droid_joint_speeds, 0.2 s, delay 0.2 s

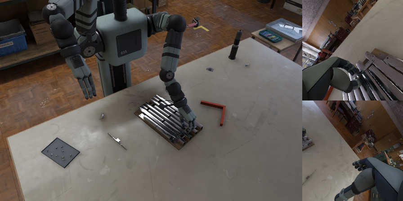R joints 170 -11 -52 103 -53 -35 1, 446 -343 376, 0 0 -100, 100 0 0, 81, tips 13 -10 103, 18 89 104, 3 89 105, -11 90 102. L joints 120 -13 30 88 40 8 22, 592 36 40, 10 1 -99, -98 -19 -10, 21, tips 13 -22 104, 19 -56 106, 5 -56 105, -8 -35 51. Torso joints 630. Base. Camera 1088 -501 939, -58 39 -71, 55 84 1

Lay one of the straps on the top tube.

[0.00, 0.00, 0.00, 0.00, 0.00, 0.00, 0.00, 0.00, 0.000, 0.000, 0.000, 0.000, 0.000, 0.000, 0.000, 0.000, 0.000, 0.000, 0.000, 0.000, 0.06, 0.02, 0.02, 0.03, 0.01, -0.03, -0.01, 0.65, 0.000, 0.000, 0.000, 0.000, 0.000, 0.000, 0.000, 0.000, 0.000, 0.000, 0.000, 0.000, 0.000, 0.000, 0.000, 0.00]
